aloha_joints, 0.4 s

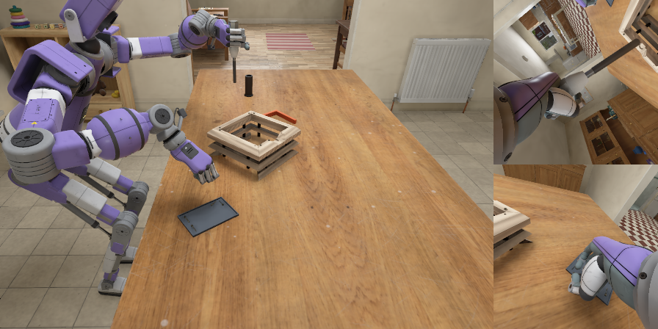R joints 83 78 -55 126 47 -74 92, 501 -315 74, 12 24 -96, 80 -60 -5, 4, tips 18 34 106, 18 61 108, 7 44 74, -10 40 66. L joints 115 39 -58 108 52 -38 -55, 648 20 387, 99 -12 -6, 12 99 4, 0, tips 35 -63 103, 20 -37 69, 5 -36 68, -9 -33 63. Torso joints 308. Base. Camera 604 -1086 638, 2 83 -56, 100 -2 1
[2.006, 0.688, -1.015, 1.891, 0.899, -0.664, -0.959, 0.00, 0.035, -0.063, 0.103, 0.020, -0.037, 0.069, 0.005, -0.036, 0.068, -0.009, -0.033, 0.063, 1.451, 1.365, -0.966, 2.195, 0.821, -1.284, 1.610, 0.04, 0.018, 0.034, 0.106, 0.018, 0.061, 0.108, 0.007, 0.044, 0.074, -0.010, 0.040, 0.066, 0.308, 0.000, 0.000, 0.000]

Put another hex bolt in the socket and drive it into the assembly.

[1.887, 0.988, -1.022, 2.067, 1.125, -0.465, -1.129, 0.00, 0.034, -0.065, 0.102, 0.021, -0.045, 0.058, 0.006, -0.046, 0.058, -0.011, -0.043, 0.052, 1.394, 1.348, -0.994, 2.176, 0.745, -1.236, 1.646, 0.03, 0.018, 0.033, 0.107, 0.018, 0.061, 0.108, 0.007, 0.044, 0.075, -0.010, 0.040, 0.066, 0.307, 0.000, 0.000, 0.000]
